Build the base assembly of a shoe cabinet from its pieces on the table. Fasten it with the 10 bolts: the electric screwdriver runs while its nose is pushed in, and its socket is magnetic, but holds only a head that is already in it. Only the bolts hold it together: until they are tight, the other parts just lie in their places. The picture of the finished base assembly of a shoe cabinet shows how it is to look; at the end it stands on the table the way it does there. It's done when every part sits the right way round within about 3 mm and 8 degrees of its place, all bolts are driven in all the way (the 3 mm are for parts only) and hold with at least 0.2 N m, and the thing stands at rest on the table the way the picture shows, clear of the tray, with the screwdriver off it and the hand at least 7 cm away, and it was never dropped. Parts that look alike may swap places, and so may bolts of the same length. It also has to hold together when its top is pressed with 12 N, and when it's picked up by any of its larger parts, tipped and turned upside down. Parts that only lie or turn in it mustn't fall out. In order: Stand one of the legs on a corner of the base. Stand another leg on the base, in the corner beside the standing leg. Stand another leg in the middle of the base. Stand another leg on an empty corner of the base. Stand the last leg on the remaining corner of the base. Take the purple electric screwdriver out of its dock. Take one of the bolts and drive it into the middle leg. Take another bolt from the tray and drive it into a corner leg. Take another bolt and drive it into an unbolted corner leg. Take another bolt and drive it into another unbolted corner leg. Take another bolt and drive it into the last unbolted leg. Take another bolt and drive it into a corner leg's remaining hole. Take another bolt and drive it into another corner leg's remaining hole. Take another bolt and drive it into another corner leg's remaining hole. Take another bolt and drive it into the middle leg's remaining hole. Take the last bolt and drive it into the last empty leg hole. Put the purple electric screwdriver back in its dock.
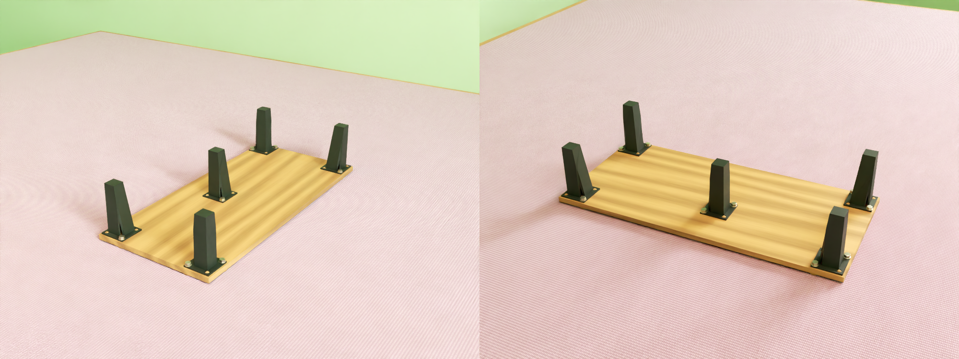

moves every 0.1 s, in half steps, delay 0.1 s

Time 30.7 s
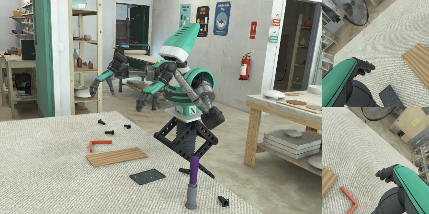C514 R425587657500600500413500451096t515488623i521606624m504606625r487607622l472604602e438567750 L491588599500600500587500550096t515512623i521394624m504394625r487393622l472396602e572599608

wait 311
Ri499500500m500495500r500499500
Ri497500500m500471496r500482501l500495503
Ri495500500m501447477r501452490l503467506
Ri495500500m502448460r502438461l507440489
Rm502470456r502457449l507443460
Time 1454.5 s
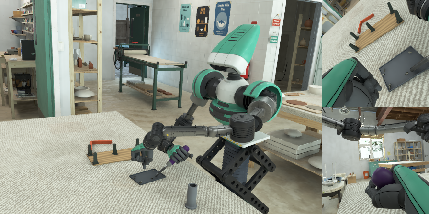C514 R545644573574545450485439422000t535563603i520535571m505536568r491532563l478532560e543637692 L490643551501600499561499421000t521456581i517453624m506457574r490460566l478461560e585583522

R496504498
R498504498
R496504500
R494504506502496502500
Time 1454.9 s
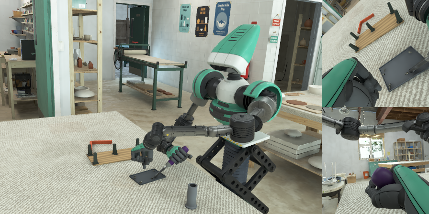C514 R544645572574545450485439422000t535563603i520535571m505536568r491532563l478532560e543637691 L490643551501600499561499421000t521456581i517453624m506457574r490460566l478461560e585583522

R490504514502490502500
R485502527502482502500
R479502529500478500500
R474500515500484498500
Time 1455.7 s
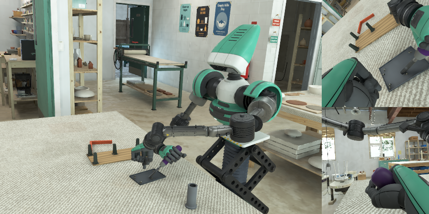C514 R537646576580546461497439421000t535563603i520535571m505536568r491533563l478532560e537634686 L490643551501600499561499421000t521456581i517453624m506457574r490460566l478461560e585583522

R474500487
R474500487
R476500487500500500500i502510484
R486506490498500504500
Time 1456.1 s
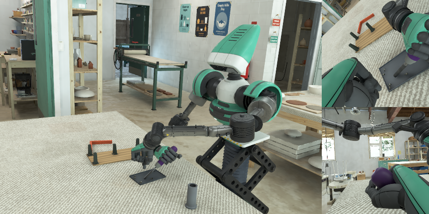C514 R530646573579547461497439421000t535563603i520535571m505536568r491532563l478531560e534633680 L490643551501600499561499421000t521456581i517453624m506457574r490460566l478461560e585583522

R496514498496500508500
R502518502494500510500e498500502
R504520504494500512500
R504520504496500510500
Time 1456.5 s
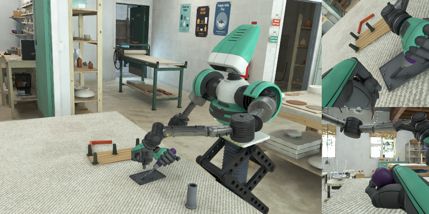C514 R530649573576551459502436423000t535563603i520535571m505536568r491532563l478531560e534633680 L490643551501600499561499421000t521456581i517453624m506457574r490460566l478461560e585583522

R502516502496500508500l500511489
hold
R498502498
R496500498
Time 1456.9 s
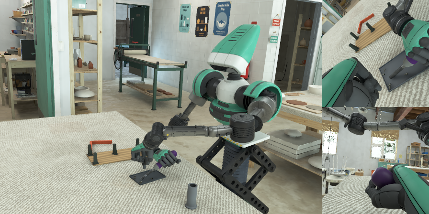C514 R530652573573554458505434425000t535563603i520535571m505536568r491533563l478532560e534633680 L490643551501600499561499421000t521456581i517453624m506457574r490460566l478461560e585583522

R496500498
hold
hold
hold
R500498500
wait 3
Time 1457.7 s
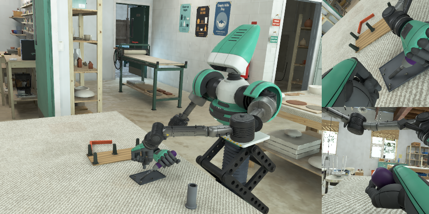C514 R530652572573554458505434425000t536563603i520535571m505536568r491533563l478532560e534633680 L490643551501600499561499421000t521456581i517453624m506457574r490460566l478461560e585583522

R500500500
Ri502510483
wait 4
R500500500502498500500
R498504506512492506500
R496508510520486511500
R496506508516488509500
R498502502506496502500
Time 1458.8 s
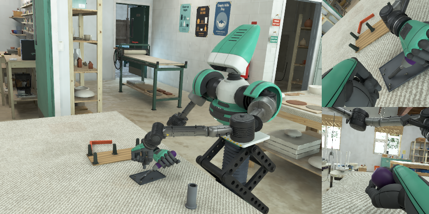C514 R529653574572560466512440421000t536563603i520535571m505536568r491533563l478532560e531631679 L490643551501600499561499421000t521456581i517453624m506457574r490460566l478461560e585583522

R502494494490506494500
R504490488478516487500
R505488484471520483500
R503488484473518485500
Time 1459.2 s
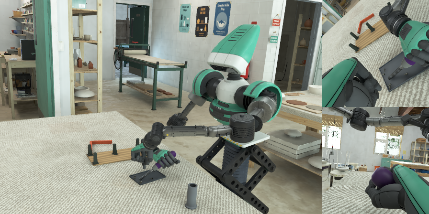C514 R529652572573554458505434425000t536563603i520535571m505536568r491532563l478532560e535634679 L490643551501600499561499421000t521456581i517453624m506457574r490460566l478461560e585583522

R504492490484512491500
R500498496496504498500
R500502506510494506500
R500506512520486511500
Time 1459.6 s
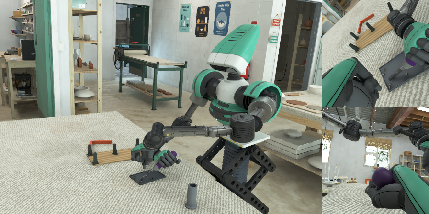C514 R530651570572545448497427432000t536563603i520535571m505536568r491532563l478532560e539636678 L490643551501600499561499421000t521456581i517453624m506457574r490460566l478461560e585583522

R502504514516488509500i501510483
R508500512
R522498513498498508500e505500522
R533500515494500514500
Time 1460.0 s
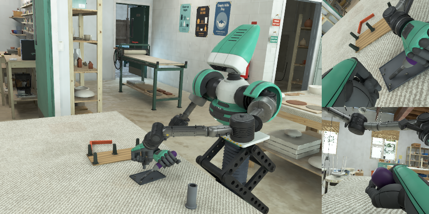C514 R530652572573554458505434425000t535563603i519535571m505536568r491533563l478532560e535634680 L490643551501600499561499421000t521456581i517453624m506457574r490460566l478461560e585583522

R533500517493500516500
R527502515492500512500
R514500510
R504500504498500504500
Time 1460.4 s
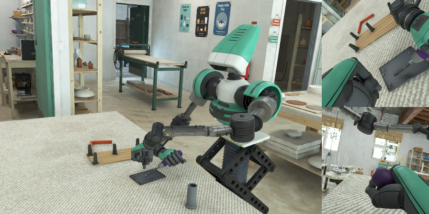C514 R537653576568558455512431429000t535563603i519535571m505536568r491532563l478532560e538635686 L490643551501600499561499421000t521456581i517453624m506457574r490460566l478461560e585583522

R500498500i502510483
hold
hold
hold
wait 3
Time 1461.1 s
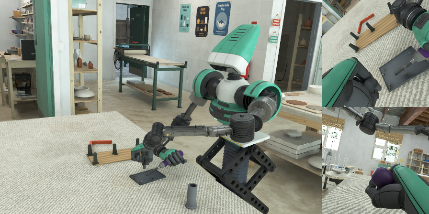C514 R537653576567559455512431429000t536563603i520535571m506536569r491533563l478532560e538635686 L490643551501600499561499421000t521456581i517453624m506457574r490460566l478461560e585583522

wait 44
Ri502510484
hold
hold
hold
hold
hold
hold
hold
hold
hold
hold
Ri502510483
hold
hold
hold
hold
hold
hold
hold
hold
hold
hold
hold
hold
hold
hold
hold
hold
hold
hold
hold
hold
hold
hold
hold
hold
hold
hold
hold
hold
hold
hold
hold
hold
hold
hold
hold
hold
hold
hold
hold
hold
Rm501510490
hold
hold
hold
Rm501509489
hold
hold
hold
hold
hold
hold
R502498502502500502500
R504494506508496502500l500510488
R510490510518492499500
R518480513532488499500
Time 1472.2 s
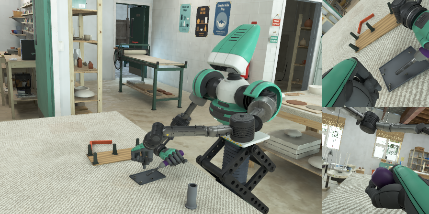C514 R538652577568560458513434427000t536563603i520535571m506536568r491533563l478531560e538635686 L490643551501600499561499421000t521456581i517453624m506457574r490460566l478461560e585583522

R529472517544482499500
R531468519550480498500m501509488e444464496
R533470521550480498500
R529476519546482500500i501510483
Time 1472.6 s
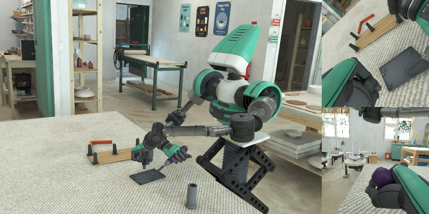C514 R545647582574567491523463410000t536563603i520535571m506536568r491532563l478531560e527628686 L490643551501600499561499421000t521456581i517453624m506457574r490460566l478461560e585583522

R520484513538484503500
R506500506522490501500
R494512498
R490512498
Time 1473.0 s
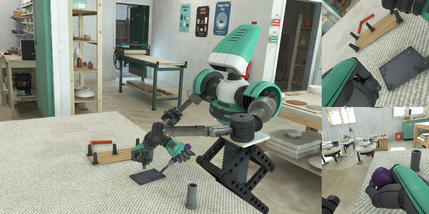C514 R547646584574567509530479407000t535563603i519535571m506536568r491533563l478531560e523625683 L490643551501600499561499421000t521456581i517453624m506457574r490460566l478461560e585583522

R492508498
Rl500511489
hold
hold
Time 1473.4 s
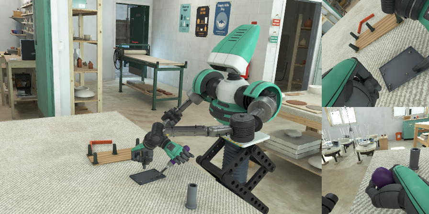C514 R546648584574567509530479407000t535563603i519535571m506536568r491533563l478532560e523625682 L490643551501600499561499421000t521456581i517453624m506457574r490460566l478461560e585583522

Ri502510483
hold
hold
hold
hold
hold
R500500500
hold
hold
hold
hold
hold
Rl499510489
hold
hold
hold
hold
hold
Rm500509489
hold
Rl500511490
hold
hold
hold
hold
hold
hold
Rm501509488
hold
hold
Rl499510489
hold
hold
hold
hold
hold
hold
hold
hold
Rl500510489
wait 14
Rm502509489
hold
hold
Rl500511488
hold
Ri502510484
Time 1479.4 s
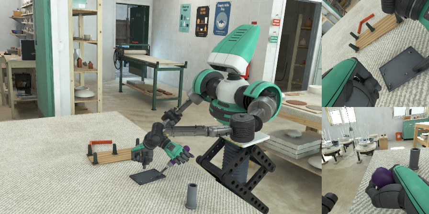C514 R546648584573567509530479407000t535563603i520535571m505536568r491533563l478532560e523625682 L490643551501600499561499421000t521456581i517453624m506457574r490460566l478461560e585583522

Rm501509489
hold
hold
hold
hold
Rm500509488
hold
hold
Rl500511489
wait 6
Rm501509489
R498498500
R498494500i502510483
R498492502500502500500
Rl499510489
R498496500
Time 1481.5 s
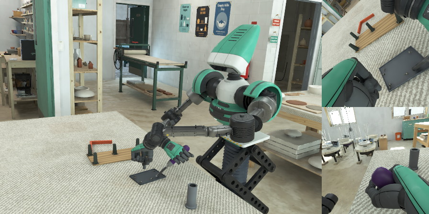C514 R545648584574567508530479407000t536563603i520535571m505536568r491533563l478532560e523625682 L490643551501600499561499421000t521456581i517453624m506457574r490460566l478461560e585583522

R496498498
R492498496
R492498496
R494498496
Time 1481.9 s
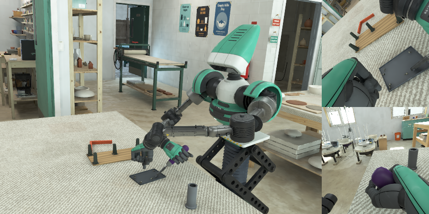C514 R544648583574567508529479407000t536563603i520535571m505536568r491533563l478531560e523625682 L490643551501600499561499421000t521456581i517453624m506457574r490460566l478461560e585583522

R496500498
R496502498
R496504500
R494504504500498502500
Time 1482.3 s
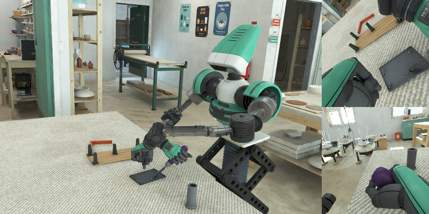C514 R543648583574567508529479407000t536563603i520535571m505536568r491533563l478531560e523625681 L490643551501600499561499421000t521456581i517453624m506457574r490460566l478461560e585583522

R492504510500494502500
R485504517500486500500
R479502519500482498500
R474500507
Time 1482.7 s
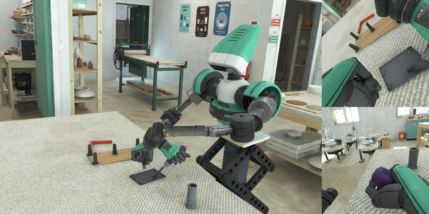C514 R541649585572568512536478409000t536563603i520535571m505536568r491533563l478531560e522624680 L490643551501600499561499421000t521456581i517453624m506457574r490460566l478461560e585583522

R474500493502496498500
R476500487l500511489
R476500487
R474500487
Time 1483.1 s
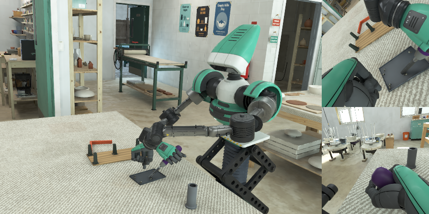C514 R535649584572568515539478411000t536563603i520535571m505536568r491533563l478532560e520622676 L490643551501600499561499421000t521456581i517453624m506457574r490460566l478461560e585583522

R474500487
R474500487
R476502487502500500500
R486510492498500504500
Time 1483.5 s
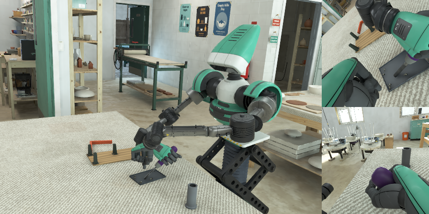C514 R530649582572568515539479411000t536563603i520535571m505536568r491533563l478532560e519620671 L490643551501600499561499421000t521456581i517453624m506457574r490460566l478461560e585583522

R498518500496500508500e498498504
R506522504494500510500
R506524504494500510500
R506520502496500508500
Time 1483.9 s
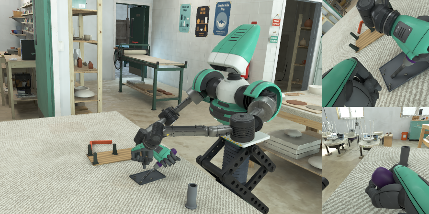C514 R529653581566574512541478411000t536563603i520535571m505536568r491533563l478532560e518620671 L490643551501600499561499421000t521456581i517453624m506457574r490460566l478461560e585583522

R502514500498500504500
R498508500500500500500
R496502498
R496500498
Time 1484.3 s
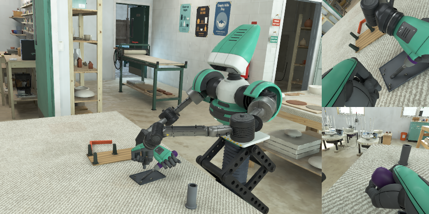C514 R529656581562578510542478412000t536563603i520535571m505536568r491533563l478532560e519621673 L490643551501600499561499421000t521456581i517453624m506457574r490460566l478461560e585583522

R496500498
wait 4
Rl499511490
Ri501510483
hold
Rr498511491
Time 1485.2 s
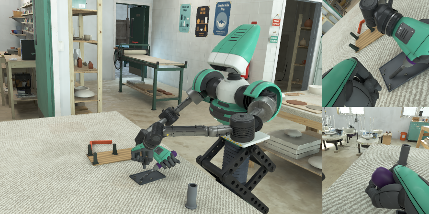C514 R528655581562578510542478412000t535563603i519535571m505536568r490532563l478532560e519620672 L490643551501600499561499421000t521456581i517453624m506457574r490460566l478461560e585583522

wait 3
R500500500502500496500i502510483
Rl500510489
R500500502
R496502506512494504500
R490504512522486511500
R492502510518488509500r499512492
hold
